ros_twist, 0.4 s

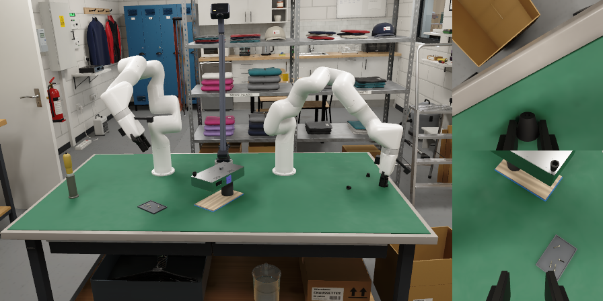R 402 -316 269, 0 50 -87, 100 0 0, 34. L 250 792 27, -5 -7 -100, 86 -50 -1, 19. Camera 2058 201 797, -94 -8 -32, -8 100 -3

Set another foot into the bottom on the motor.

right_twist: {linear: {x: 0.000, y: 0.000, z: 0.000}, angular: {x: 0.00, y: 0.00, z: 0.00}}
right_gripper: {position: 0.034}
left_twist: {linear: {x: 0.000, y: 0.000, z: 0.015}, angular: {x: 0.00, y: 0.00, z: 0.00}}
left_gripper: {position: 0.011}
